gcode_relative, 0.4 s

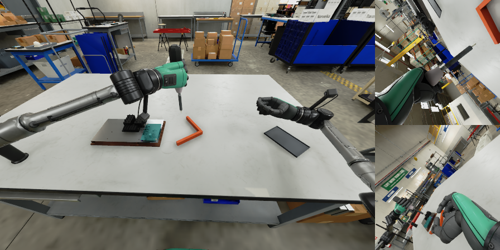R 610 -270 147, -33 94 7, 94 33 0, 3, tips 17 34 107, 18 60 108, 6 43 74, -10 41 66, -21 39 60. L 666 53 256, 100 2 -8, -2 100 9, 0, tips 15 -62 116, 21 -47 118, 3 -28 113, -9 -36 72, -23 -36 70. Base. Head 2 29. Camera 200 2 433, 73 2 -69, 3 -100 -1

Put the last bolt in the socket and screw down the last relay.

T1 G91 G1 X1.0 Y-1.6 Z0.7
T2 G91 G1 X20.2 Y85.6 Z-16.0 A1.3 B1.3 C10.6 S0.6
